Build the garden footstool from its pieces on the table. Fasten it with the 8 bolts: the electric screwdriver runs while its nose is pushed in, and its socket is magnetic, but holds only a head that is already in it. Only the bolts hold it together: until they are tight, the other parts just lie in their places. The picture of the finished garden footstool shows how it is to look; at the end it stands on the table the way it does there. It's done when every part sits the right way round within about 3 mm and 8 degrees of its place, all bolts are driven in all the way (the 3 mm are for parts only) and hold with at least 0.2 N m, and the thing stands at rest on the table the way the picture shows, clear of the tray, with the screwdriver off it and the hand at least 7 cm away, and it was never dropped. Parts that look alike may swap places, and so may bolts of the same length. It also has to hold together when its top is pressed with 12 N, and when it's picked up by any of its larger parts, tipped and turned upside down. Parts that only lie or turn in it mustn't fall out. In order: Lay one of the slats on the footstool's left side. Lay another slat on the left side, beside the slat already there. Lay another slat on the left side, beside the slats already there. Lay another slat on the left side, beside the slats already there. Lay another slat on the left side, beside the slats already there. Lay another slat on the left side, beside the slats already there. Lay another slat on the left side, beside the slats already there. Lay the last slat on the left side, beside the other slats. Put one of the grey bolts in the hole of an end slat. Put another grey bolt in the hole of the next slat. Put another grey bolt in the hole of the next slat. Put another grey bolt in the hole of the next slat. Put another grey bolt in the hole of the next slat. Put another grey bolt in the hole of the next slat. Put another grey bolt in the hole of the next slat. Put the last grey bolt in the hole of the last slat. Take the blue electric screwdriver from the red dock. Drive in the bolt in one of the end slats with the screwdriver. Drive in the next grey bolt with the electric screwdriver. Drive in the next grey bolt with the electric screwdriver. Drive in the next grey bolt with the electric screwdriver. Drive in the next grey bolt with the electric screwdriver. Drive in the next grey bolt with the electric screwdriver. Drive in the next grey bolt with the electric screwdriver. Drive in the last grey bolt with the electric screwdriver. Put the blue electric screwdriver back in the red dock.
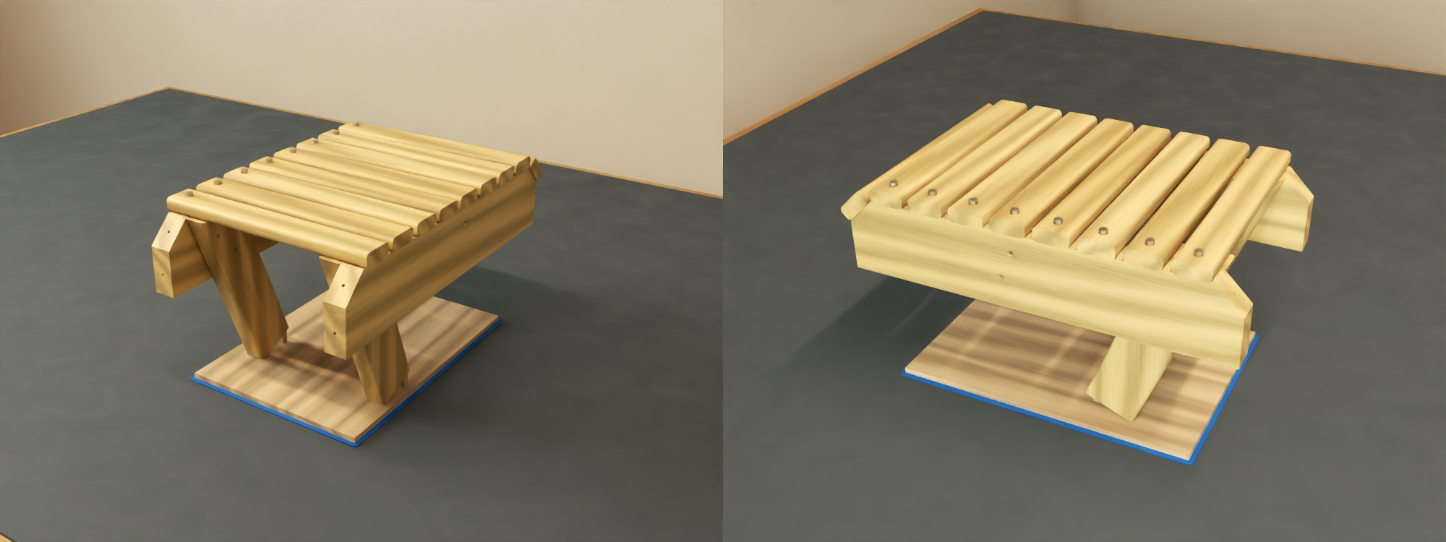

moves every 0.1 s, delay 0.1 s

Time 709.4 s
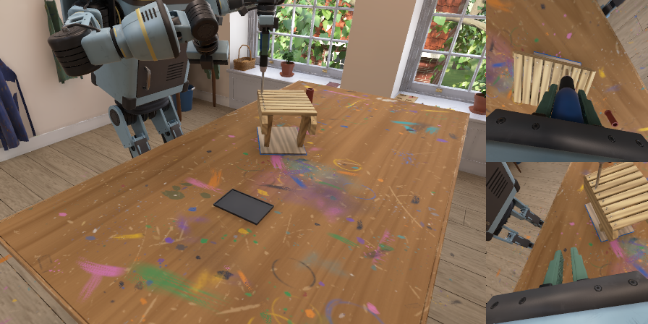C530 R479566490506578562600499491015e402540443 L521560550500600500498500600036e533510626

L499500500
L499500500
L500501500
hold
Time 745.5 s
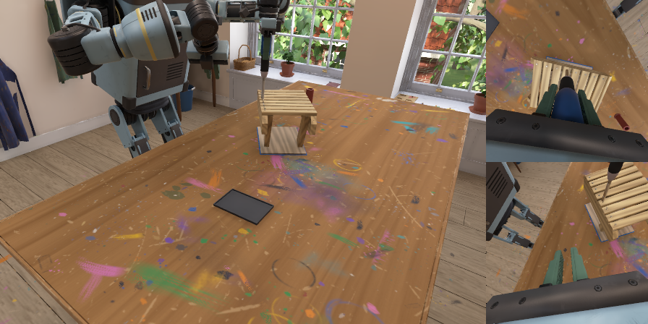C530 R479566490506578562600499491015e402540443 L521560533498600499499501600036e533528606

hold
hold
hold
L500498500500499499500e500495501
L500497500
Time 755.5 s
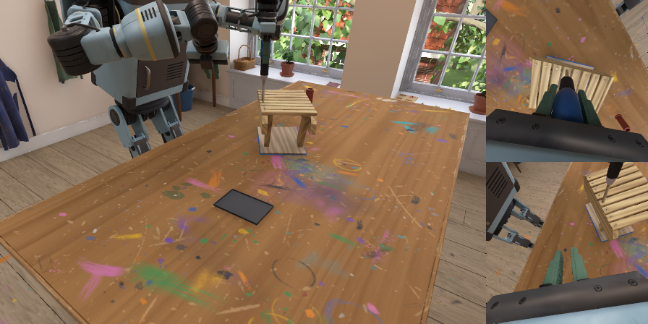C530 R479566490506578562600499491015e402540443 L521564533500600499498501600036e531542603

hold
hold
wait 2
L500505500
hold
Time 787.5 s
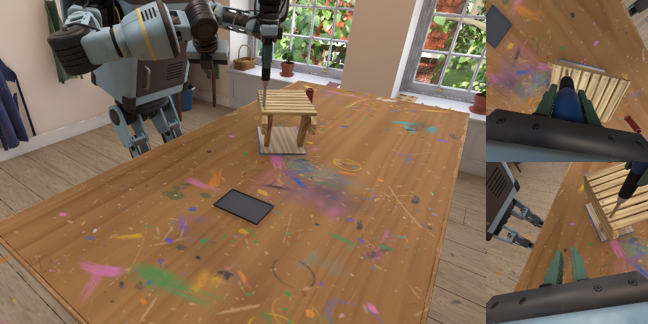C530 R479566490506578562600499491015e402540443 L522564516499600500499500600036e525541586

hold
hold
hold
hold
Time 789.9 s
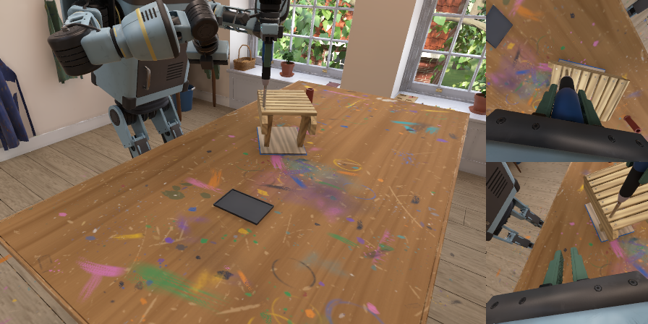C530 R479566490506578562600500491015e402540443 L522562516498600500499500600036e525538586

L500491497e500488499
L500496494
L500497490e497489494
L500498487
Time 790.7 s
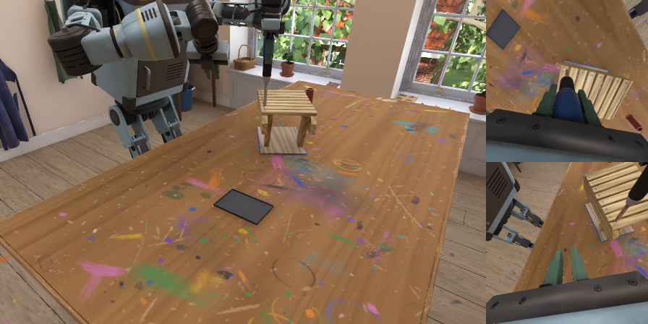C530 R479566490506578562600499491015e402540443 L522559508498600500499500600036e523529581

hold
hold
hold
hold
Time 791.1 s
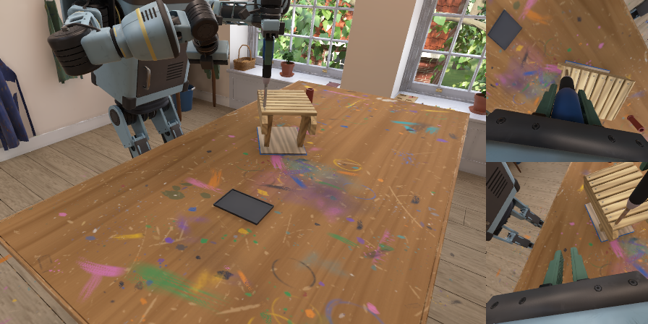C530 R479566490506578562600499491015e402540443 L522559508498600500499500600036e522529581

hold
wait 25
L500500500e501496502
L501501500
Le502494503
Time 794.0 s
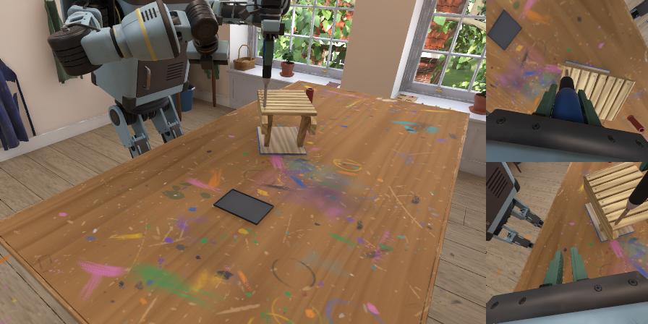C530 R479566490506578562600499491015e402540443 L522560508498600500499500600036e523528581

L500500500
L499501500e501494503
L499501500
L500500500e500494503
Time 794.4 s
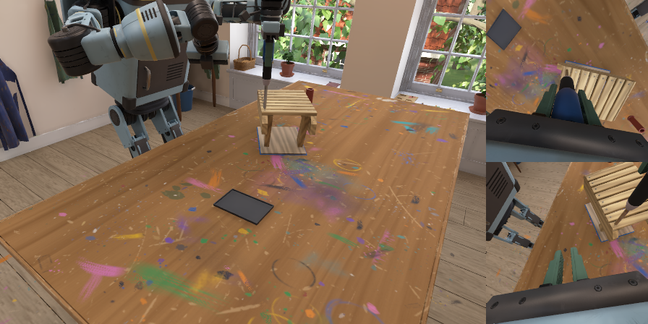C530 R479566490506578562600499491015e402540443 L522560508499600499499500600036e523526582

L500501500
L500499500
hold
hold
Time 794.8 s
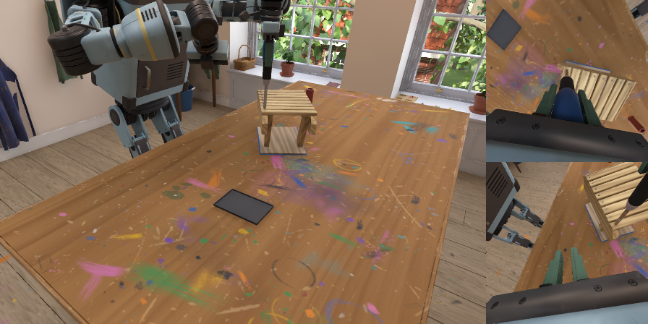C530 R479566490506578562600500491015e402540443 L522560508498600500499500600036e523525583

hold
hold
hold
hold
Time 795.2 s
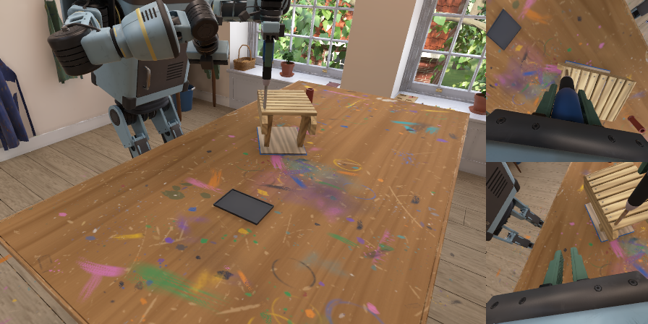C530 R479566490506578562600499491015e402540443 L522560508498600500499500600036e523525583

hold
hold
L500500500
L499502499
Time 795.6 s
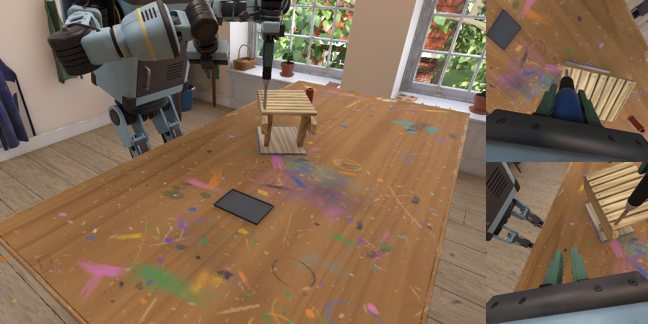C530 R479566490506578562600499491015e402540443 L522560508498600500499500600036e523525583

L499503499e501499501
L500504499
L500504499e501498503
L500503500
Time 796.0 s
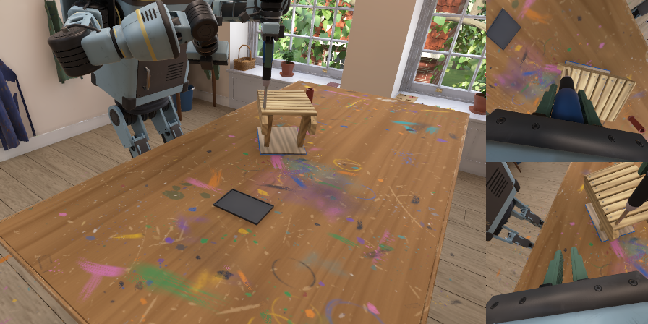C530 R479566490506578562600499491015e402540443 L521561507498600500499500600036e523524582

L500504500
hold
hold
L499503499
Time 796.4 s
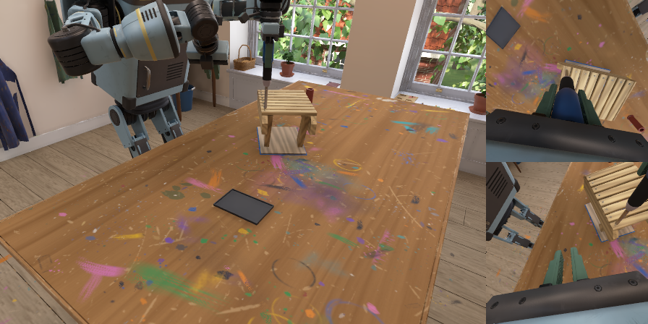C530 R479566490506578562600499491015e402540443 L521561507499600500499500600036e523523583

hold
hold
hold
L499504499499500501500
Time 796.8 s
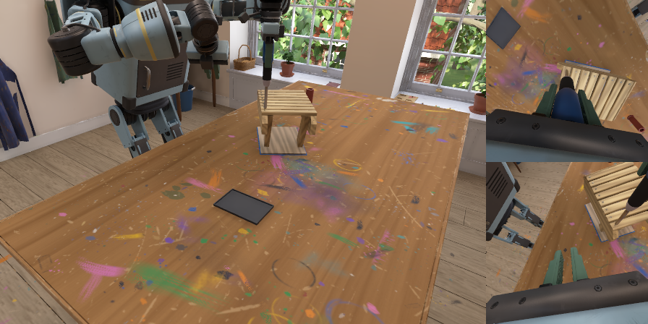C530 R479566490506578562600499491015e402540443 L522561507499600499499501600036e523523583

hold
L502502501
L502497498498500499500
L500492497
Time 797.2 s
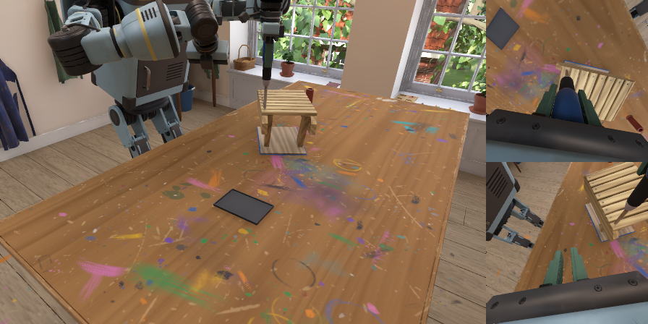C530 R479566490506578562600499491015e402540443 L522560508499600500498500600036e523523583

L499490499
L498488501
L492495500
L488501498
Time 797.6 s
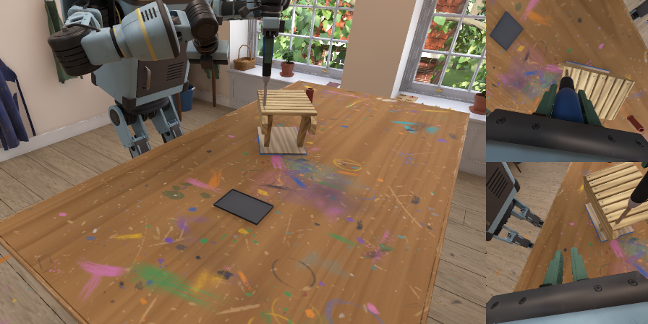C530 R479566490506578562600499491015e402540443 L520557507498600499499501600036e523522583

L491503498
L497502499
hold
hold
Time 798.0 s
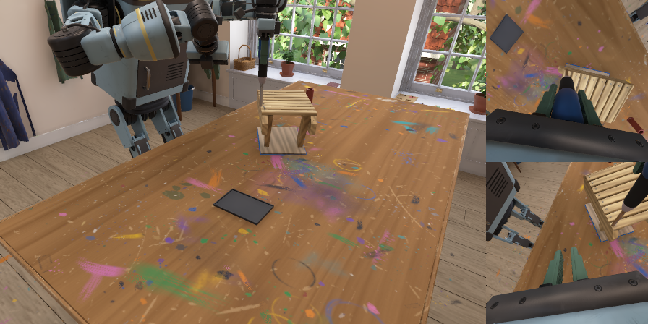C530 R479566490506578562600499491015e402540443 L518559507498600499499501600036e523523582

hold
hold
hold
hold
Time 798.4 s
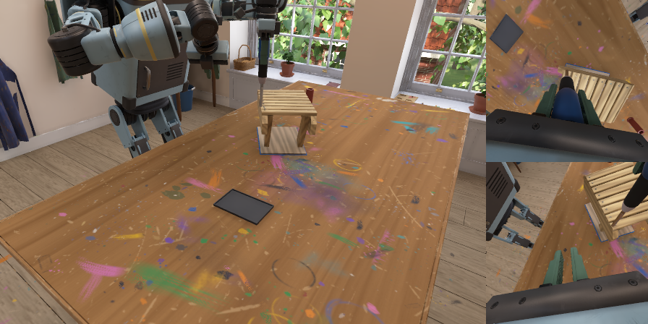C530 R479566490506578562600499491015e402540443 L518559507498600499499501600036e523523582

hold
hold
hold
hold
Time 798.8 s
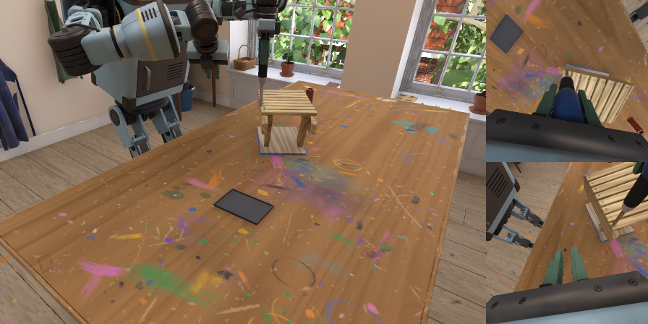C530 R479566490506578562600499491015e402540443 L518559507498600499499501600036e523523582

hold
hold
hold
hold
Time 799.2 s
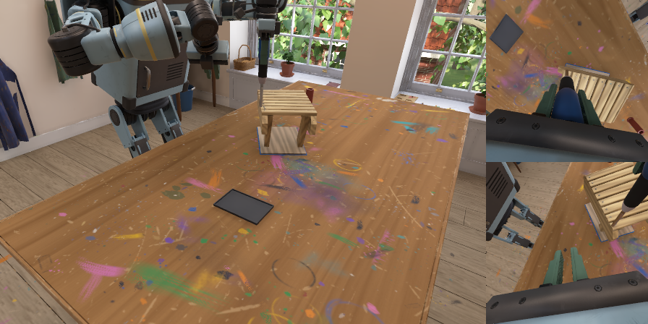C530 R479566490506578562600499491015e402540443 L518559507498600499499501600036e523523582

hold
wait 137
L503499501
L505499502
L506500502
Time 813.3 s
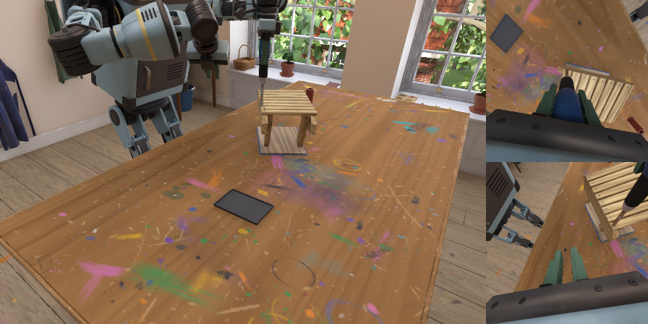C530 R479566490506578562600499491015e402540443 L519559507498600499499501600036e523523582

L505500501
L505500501
L505499501
L503500501
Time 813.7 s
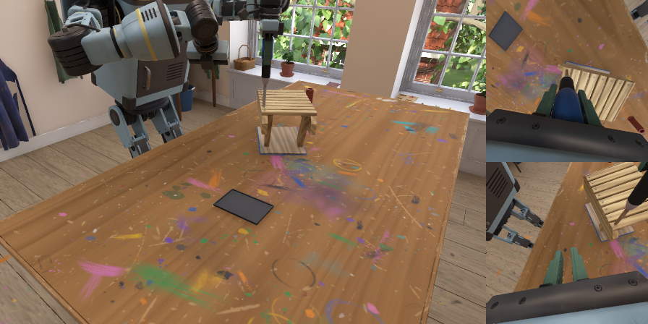C530 R479566490506578562600499491015e402540443 L521559508498600499499501600036e523523583

L501501500
L500502500
hold
L500501500
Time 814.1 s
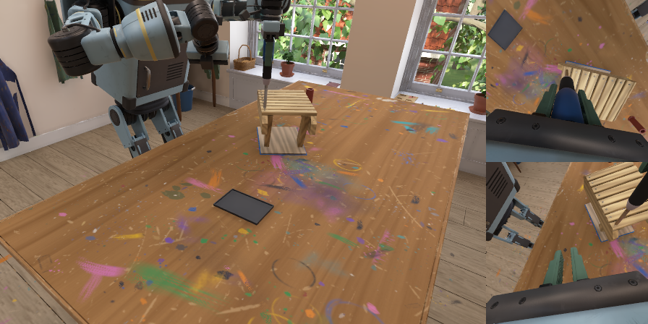C530 R479566490506578562600499491015e402540443 L522560508498600499499501600036e524524583

L500501500
L499501500
L500499500
L500499500
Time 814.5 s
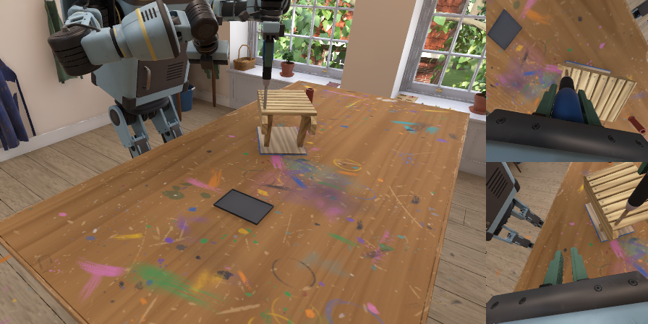C530 R479566490506578562600499491015e402540443 L522561508499600499499501600036e524524583

hold
hold
hold
hold
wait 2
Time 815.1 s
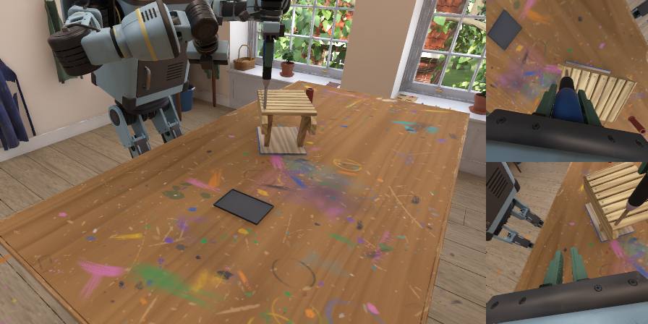C530 R479566490506578562600499491015e402540443 L522561508498600499499501600036e524524583

hold
L499500500
L499502500
L499504500
L500505500
L500505500
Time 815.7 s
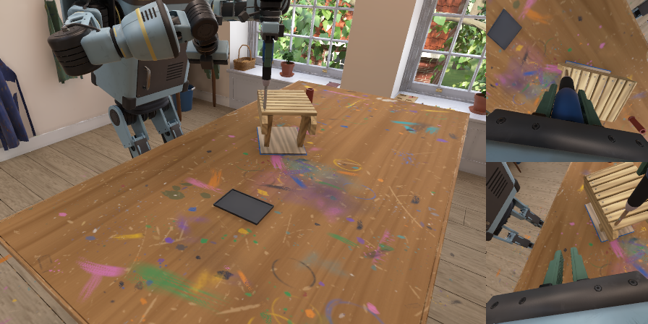C530 R479566490506578562600499491015e402540443 L522561508499600499499501600036e524524583

hold
hold
hold
L499504499
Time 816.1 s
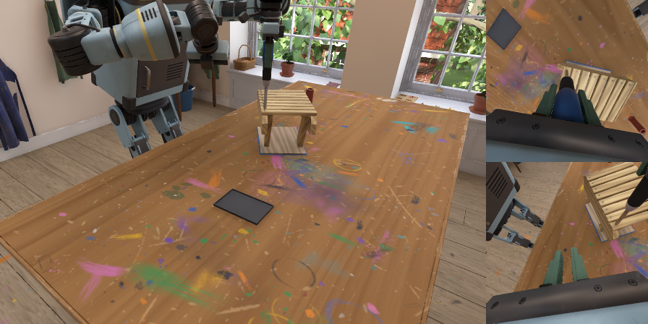C530 R479566490506578562600500491015e402540443 L522561508499600499499501600036e524524583

hold
hold
hold
hold
